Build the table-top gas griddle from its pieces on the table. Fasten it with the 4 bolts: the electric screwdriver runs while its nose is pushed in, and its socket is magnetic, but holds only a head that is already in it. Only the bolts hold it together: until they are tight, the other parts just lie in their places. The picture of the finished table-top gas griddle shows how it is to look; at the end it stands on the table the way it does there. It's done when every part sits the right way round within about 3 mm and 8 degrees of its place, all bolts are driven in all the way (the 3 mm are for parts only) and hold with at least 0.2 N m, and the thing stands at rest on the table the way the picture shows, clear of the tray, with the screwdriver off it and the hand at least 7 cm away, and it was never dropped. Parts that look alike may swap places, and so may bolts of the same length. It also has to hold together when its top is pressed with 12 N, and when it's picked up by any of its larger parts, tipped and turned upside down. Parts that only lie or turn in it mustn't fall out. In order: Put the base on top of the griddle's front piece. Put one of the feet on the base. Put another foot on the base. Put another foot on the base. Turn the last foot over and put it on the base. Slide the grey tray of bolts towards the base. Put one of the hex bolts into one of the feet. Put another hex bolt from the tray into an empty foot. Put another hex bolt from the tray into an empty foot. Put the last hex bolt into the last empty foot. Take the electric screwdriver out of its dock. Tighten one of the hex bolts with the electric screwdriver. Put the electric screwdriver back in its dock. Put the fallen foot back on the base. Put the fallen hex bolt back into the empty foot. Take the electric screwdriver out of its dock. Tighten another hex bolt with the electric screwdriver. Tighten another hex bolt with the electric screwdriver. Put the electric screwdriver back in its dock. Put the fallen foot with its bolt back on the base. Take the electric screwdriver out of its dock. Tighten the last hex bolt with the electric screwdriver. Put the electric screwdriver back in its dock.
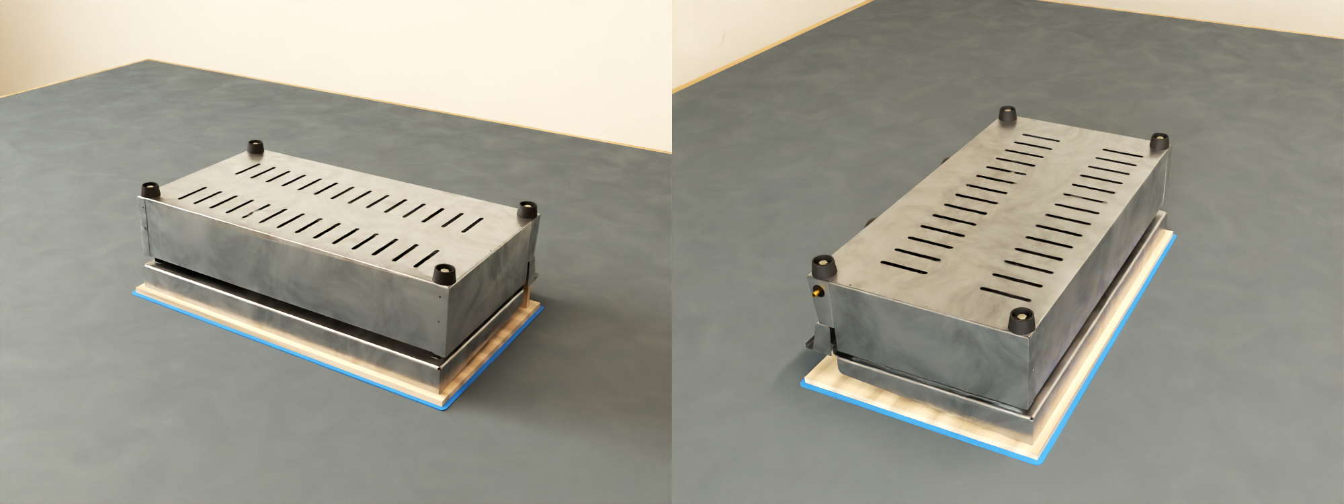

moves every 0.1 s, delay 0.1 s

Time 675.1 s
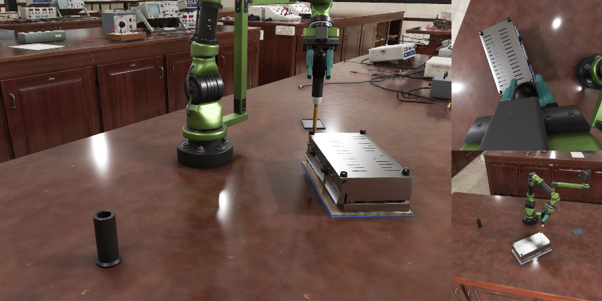C521 R563558538494586449401501513039e493491552

hold
hold
hold
hold
hold
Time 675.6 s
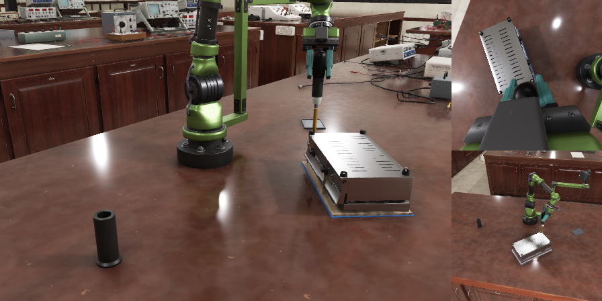C521 R563558538494586449401501513039e493491552

hold
hold
hold
hold
hold
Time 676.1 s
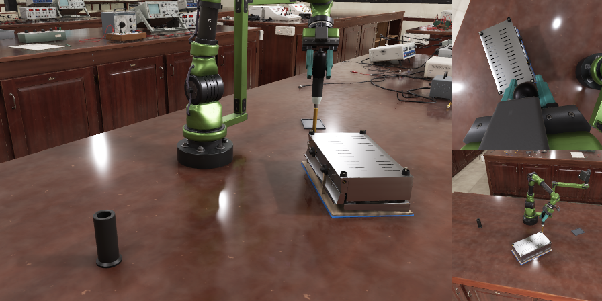C521 R563558538494586449401501513039e493491552

hold
hold
hold
hold
hold
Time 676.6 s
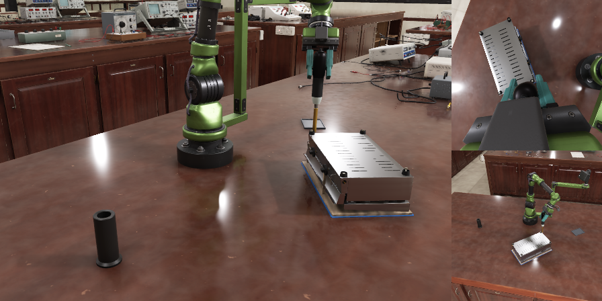C521 R563558538494586449401501513039e493491552

hold
hold
hold
hold
hold
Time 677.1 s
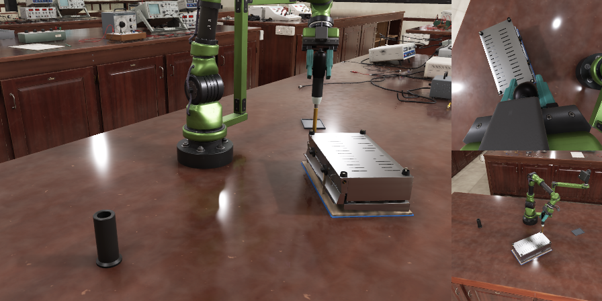C521 R563558538494586449401501513039e493491552

hold
hold
hold
hold
hold
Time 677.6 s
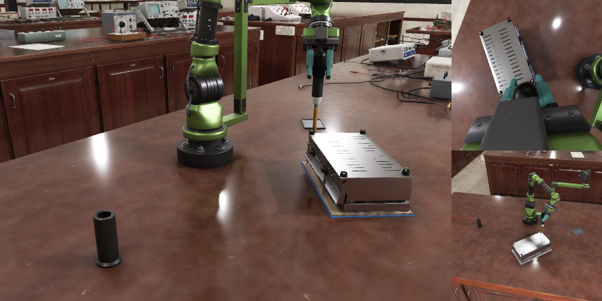C521 R563558538494586449401501513039e493491552

hold
hold
hold
hold
hold
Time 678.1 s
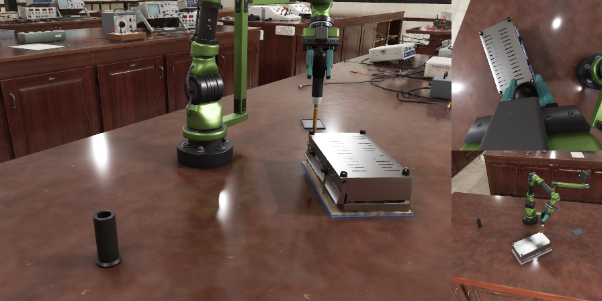C521 R563558538494586449401501513039e493491552

hold
hold
hold
R500498500
R501496501
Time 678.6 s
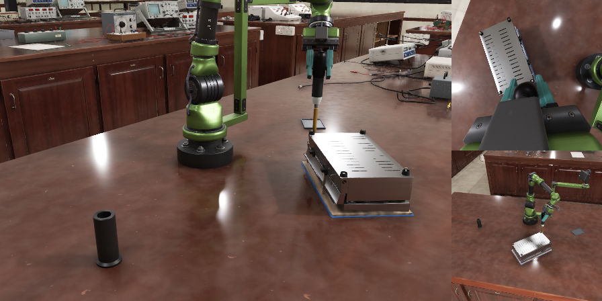C521 R563558538494586449401501513039e492491552

R501492501
R502488501
R502486499
R504488496
R504492494
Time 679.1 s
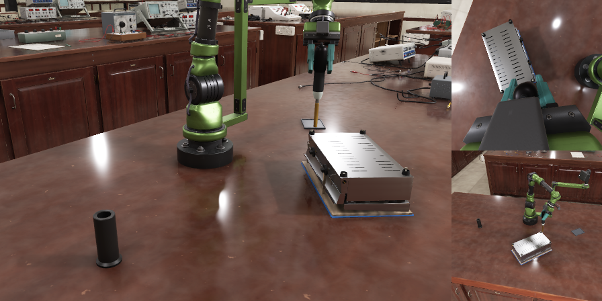C521 R564553538494586449401501513039e492491552

R504495496
hold
R501499500
hold
R500499500
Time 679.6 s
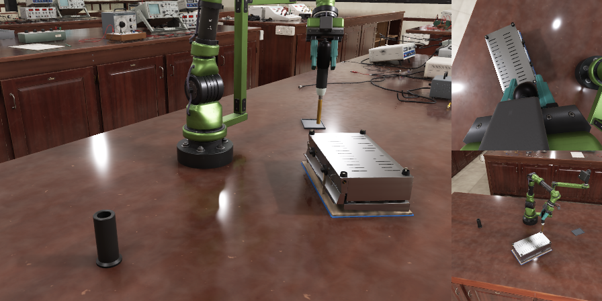C521 R565551536494586449401501513039e493491551

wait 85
R498500499
R494500497501500499500
R491501495503500497500
R488502494504500495500
R487502493504500495500
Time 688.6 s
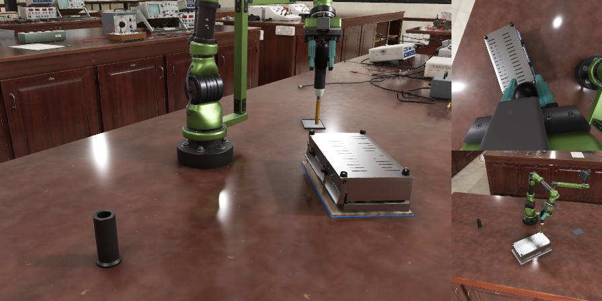C521 R563552535496588452401503513039e486491559

R487502493503500495500
R488502494503500495500
R490501495503500496500
R493501496502500498500
R496502499
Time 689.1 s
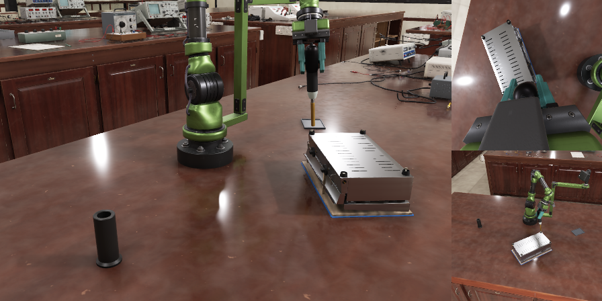C521 R556553531504590457402511514039e478493569

R499502500
R500502500
R500502500
R500502501
hold
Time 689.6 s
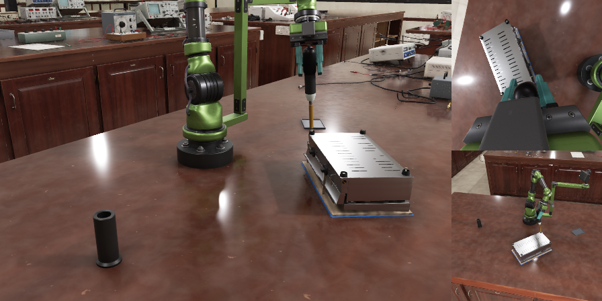C521 R556555531504590457402511514039e478493569

R500501501
hold
hold
R500499500
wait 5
R501500500
R501501500
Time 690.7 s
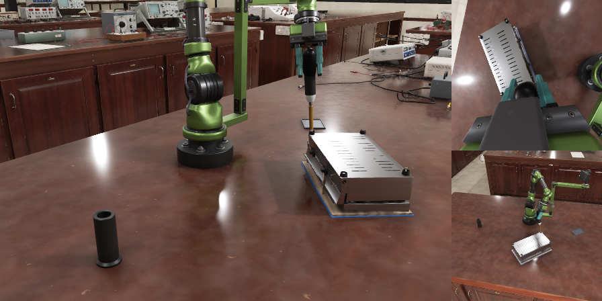C521 R556556531504590457402511514039e478493569

R501501501
R500501501
R500501500
R500502500
hold
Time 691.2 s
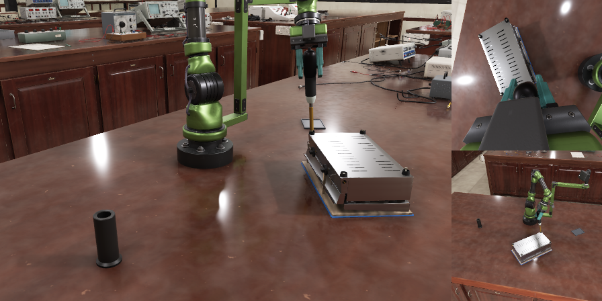C521 R556557531504590457402511514039e478492568

R501501501
hold
R500501500
R500501499
R501501499
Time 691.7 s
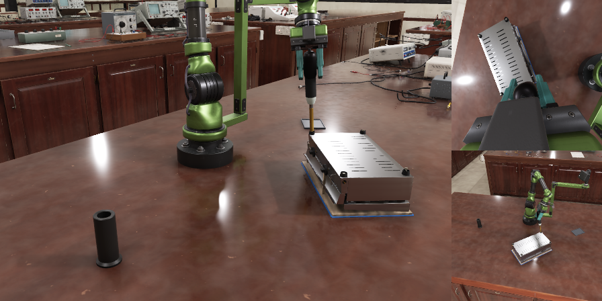C521 R556557532504591458402511514039e478492568

R502501499
R502502500500500499500
R502502502
R502501503
R501501503
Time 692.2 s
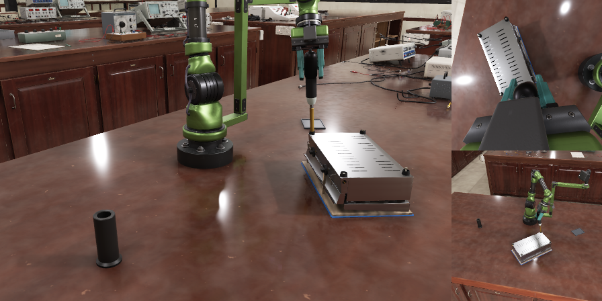C521 R557557532504590457401510513039e479492567

R499502502
R498502502
R498502501
R498502499
R499501498
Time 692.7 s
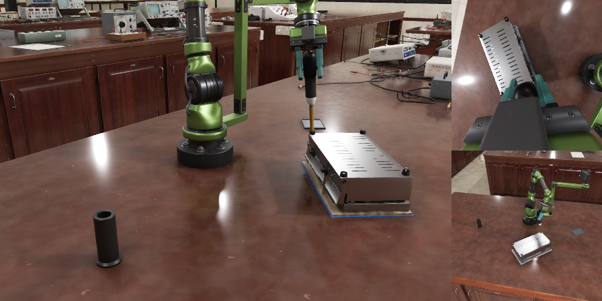C521 R556557532505590457402512513039e478493569

hold
R501501500500500501500
R503501503498500503500
R507500505497500505500
R509499507496500506500
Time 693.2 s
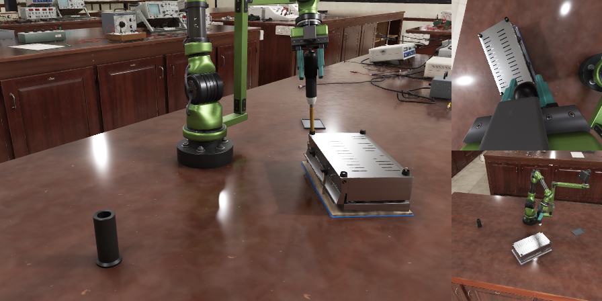C521 R558557533502589455401508513039e481492566

R510500508496500507500
R510500508496500506500
R509500506497500504500
R505500503499500502500
R501500501
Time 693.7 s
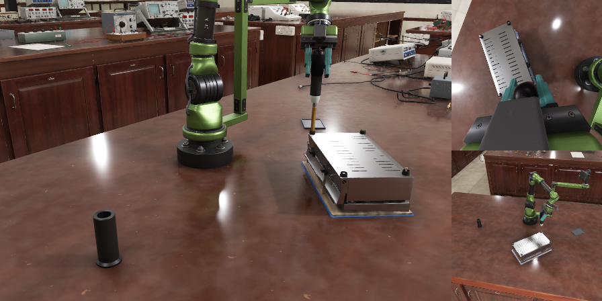C521 R562556536493586449401500513039e491491554

R500499500
R500499500
R500499500
hold
hold
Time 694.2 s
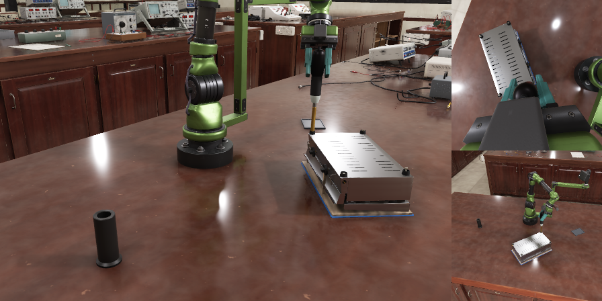C521 R562556536493586449401500513039e490491555

hold
hold
hold
hold
hold
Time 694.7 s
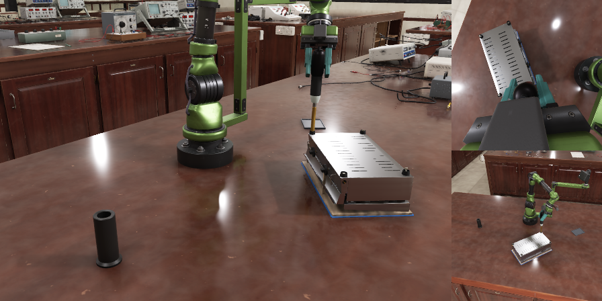C521 R562556536493586449401500513039e490491555

hold
hold
hold
hold
hold
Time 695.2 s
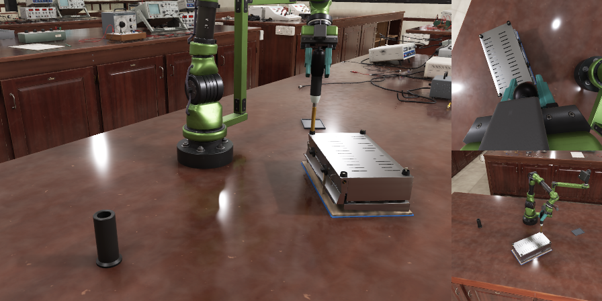C521 R562556536493586449401500513039e490491555

hold
hold
hold
hold
hold
